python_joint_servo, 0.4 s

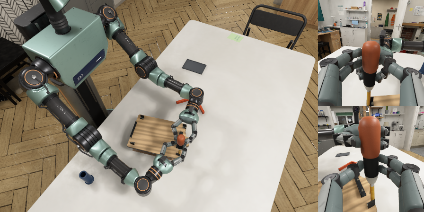R joints 47 9 38 95 -86 -5, 680 -98 207, 19 98 -2, 98 -19 1, 22, tips 0 -20 144, 12 20 146, -12 20 146. L joints 48 -9 44 82 -74 3, 680 -84 252, 16 -99 -2, -99 -16 1, 28, tips 0 22 145, 12 -23 146, -12 -23 145. Torso joints 671. Base. Camera 831 -444 1088, -32 46 -83, 86 51 -5
right.servo_j([0.827, 0.152, 0.659, 1.662, -1.497, -0.087])
right.gripper.move(0.022)
right.move_thumb(0.000, -0.020, 0.144)
right.move_index(0.012, 0.020, 0.146)
right.move_middle(-0.012, 0.020, 0.146)
left.servo_j([0.844, -0.160, 0.770, 1.435, -1.299, 0.061])
left.gripper.move(0.028)
left.move_thumb(0.000, 0.022, 0.145)
left.move_index(0.012, -0.023, 0.146)
left.move_middle(-0.012, -0.023, 0.145)
torso.move(0.671)
base.move(0.000, 0.000, 0.000)

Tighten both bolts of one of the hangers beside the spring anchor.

right.servo_j([0.826, 0.153, 0.663, 1.661, -1.499, -0.083])
right.gripper.move(0.007)
right.move_thumb(0.000, 0.011, 0.128)
right.move_index(0.012, -0.007, 0.134)
right.move_middle(-0.012, -0.007, 0.133)
left.servo_j([0.843, -0.161, 0.775, 1.433, -1.300, 0.064])
left.gripper.move(0.012)
left.move_thumb(0.000, -0.009, 0.129)
left.move_index(0.012, 0.001, 0.137)
left.move_middle(-0.012, 0.002, 0.136)
